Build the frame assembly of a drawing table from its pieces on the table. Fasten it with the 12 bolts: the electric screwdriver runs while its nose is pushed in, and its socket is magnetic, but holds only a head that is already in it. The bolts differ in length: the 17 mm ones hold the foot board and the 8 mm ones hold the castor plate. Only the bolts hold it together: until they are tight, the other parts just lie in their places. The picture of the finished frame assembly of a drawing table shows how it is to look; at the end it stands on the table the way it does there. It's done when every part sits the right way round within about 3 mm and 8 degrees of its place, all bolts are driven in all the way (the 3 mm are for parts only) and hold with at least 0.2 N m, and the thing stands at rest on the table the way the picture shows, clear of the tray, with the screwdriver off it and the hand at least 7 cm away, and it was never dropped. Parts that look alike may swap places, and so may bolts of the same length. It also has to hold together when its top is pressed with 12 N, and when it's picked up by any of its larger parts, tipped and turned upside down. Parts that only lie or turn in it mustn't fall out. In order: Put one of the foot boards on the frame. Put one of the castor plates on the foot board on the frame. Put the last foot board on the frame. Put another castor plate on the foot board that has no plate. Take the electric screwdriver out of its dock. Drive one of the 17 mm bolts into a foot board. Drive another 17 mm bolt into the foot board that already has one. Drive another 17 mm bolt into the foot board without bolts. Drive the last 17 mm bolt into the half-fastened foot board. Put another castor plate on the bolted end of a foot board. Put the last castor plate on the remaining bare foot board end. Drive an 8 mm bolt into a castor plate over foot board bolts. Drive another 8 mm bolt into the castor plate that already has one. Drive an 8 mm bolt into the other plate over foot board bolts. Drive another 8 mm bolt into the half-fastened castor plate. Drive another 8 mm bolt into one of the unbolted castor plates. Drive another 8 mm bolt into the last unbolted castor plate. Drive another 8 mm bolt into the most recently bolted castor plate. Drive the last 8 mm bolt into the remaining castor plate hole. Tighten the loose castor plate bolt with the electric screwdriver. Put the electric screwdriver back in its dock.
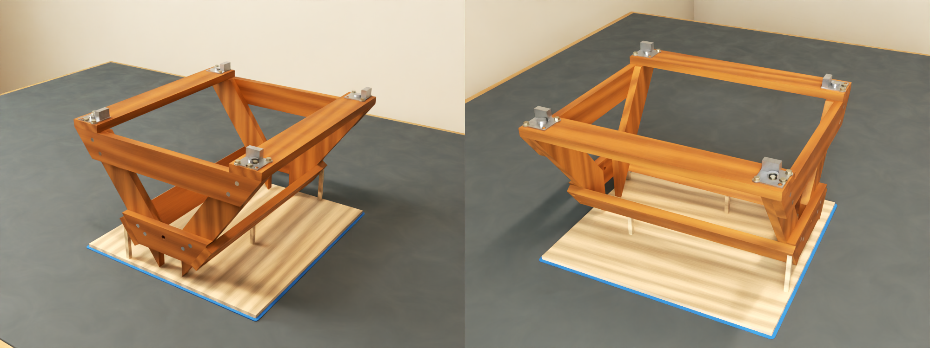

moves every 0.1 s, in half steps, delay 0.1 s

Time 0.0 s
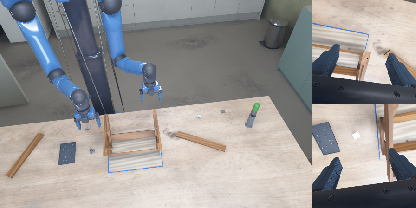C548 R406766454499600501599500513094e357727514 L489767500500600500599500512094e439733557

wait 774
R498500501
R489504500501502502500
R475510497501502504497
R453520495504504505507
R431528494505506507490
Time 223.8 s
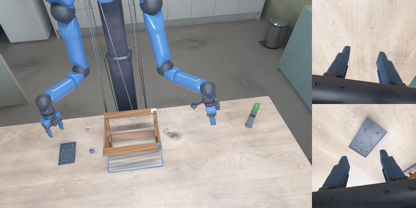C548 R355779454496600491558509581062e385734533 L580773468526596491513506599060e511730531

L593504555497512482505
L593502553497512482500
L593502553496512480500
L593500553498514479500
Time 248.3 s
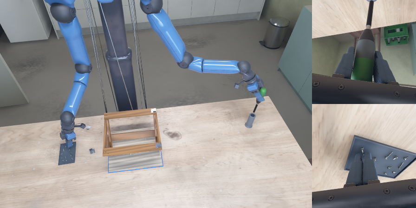C548 R359822460480597484563500423006e387733541 L649761495559577475539500592039e538720534

R497508499498500501500
R497508499
R500508500
R500506500
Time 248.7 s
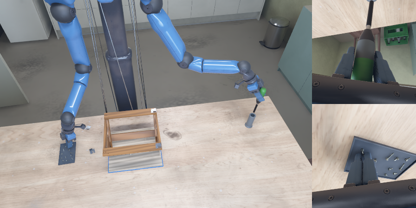C548 R359824460480596483563500423006e387733540 L649761495559577475539500592039e538720534

R498504501
R498502501
hold
R498502501500500500494
hold
L498496501
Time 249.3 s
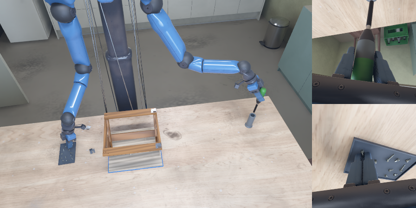C548 R359825460480596483564500423006e387733540 L649761495559577475539500592039e538720534

hold
hold
hold
hold
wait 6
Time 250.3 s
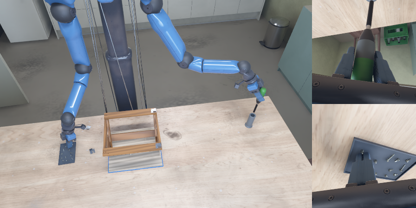C548 R359825460480596483564500423002e387733540 L649761495559577475539500592039e538720534

hold
hold
hold
hold
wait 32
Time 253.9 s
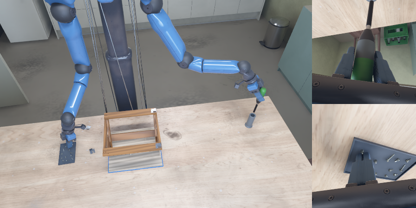C548 R359825460480596483564500423002e387733540 L649761495559577475539500592039e538720534

hold
R500500500 L495496498
R500490500 L486496493496500500500
R504476499502502495500 L471496486492502501500
R515466494505512481500 L450494477488504503500
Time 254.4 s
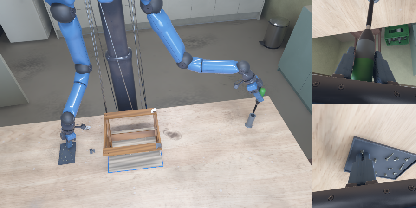C548 R360822459481597484563500422002e387733541 L646760493559576472539503592039e536722535

R527460491511524468500 L431492468483506505500
R540464486514532455500 L414492457479508506500
R551468482517536446500 L403488453477510507500
R555466480520536442500 L399486452478510509500
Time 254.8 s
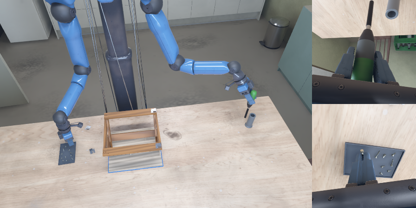C548 R368814457510599494542491410002e386734533 L628759485553574458544518588039e523728538

R553460481519534441500 L398486455480512510500
R553456483519534441500 L398488457480512510500
R553452481521532440500 L399488459479514513500
R553448481521530440500 L399488459482514514500
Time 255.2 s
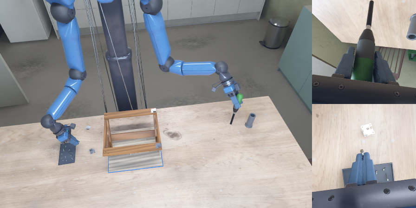C548 R380805452551586500514492401002e381733523 L606756475543570443549535580039e510732542

R550444480521530440500 L398488457482516514500
R547442479523530439500 L397490458482516514500
R547440479523528439500 L395488460482516514500
R549440478523528439500 L394488463484518515500
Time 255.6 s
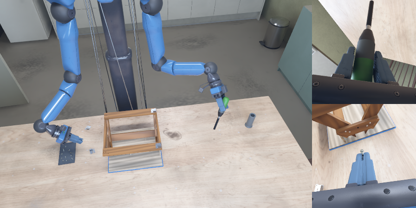C548 R391792448584555497491508401002e376731516 L583754466528566430553549569039e499733546

R549438476523526439500 L393488464485518517500
R547436477525524438500 L394488463485518517500
R544438476525522440500 L395488465486520519500
R540444475523520445500 L393488465486522519500
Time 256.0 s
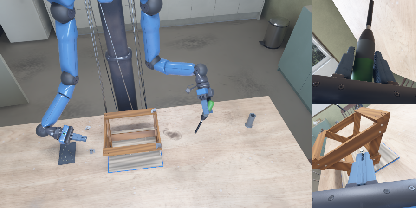C548 R401779442598514486482533407002e374730512 L559752458510561421555563555039e491734551

R530454477522518452500 L391488466486520519500
R517468484516512465500 L393488465486520519500
R510480492509506479500 L395488469488522518500
L392488473490524519500
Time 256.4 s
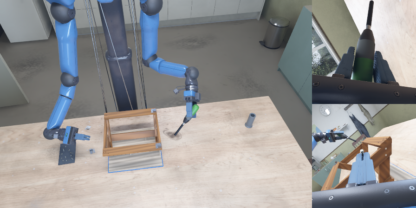C548 R406771438597489477485548414002e375729510 L536750451490553416553574541039e486733556

R500498500501502497500 L392488473490524519500
L391488475490524517500
R501500502 L391488475490524517500
L391488477490524519500
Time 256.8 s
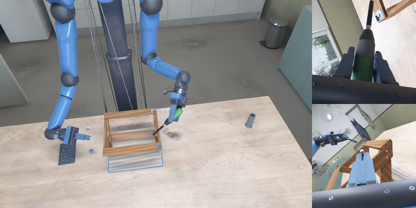C548 R406771438596488476485549414002e375729511 L509747445466543417548584524039e486733560

L390488480492524518500
L390488480492524516500
L389490482493524516500
L391492486493524516500
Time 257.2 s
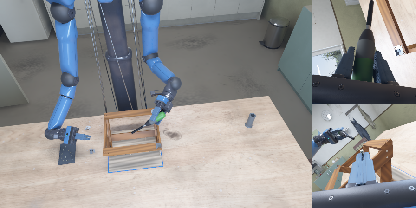C548 R406771438596488476485549414002e375729511 L484745441447534423540591512039e488733561

L397492490495524515500
L406492493496522512500
L421492495496518510500
L445494498497512508500
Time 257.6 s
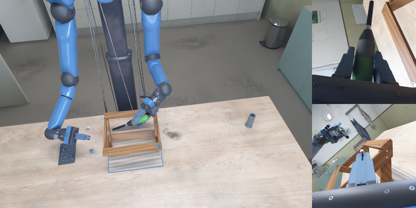C548 R406771438596488476485549414002e375729511 L465743439433527431534594504039e491733559

L470496501500506504500
L487498501
L496498501
hold
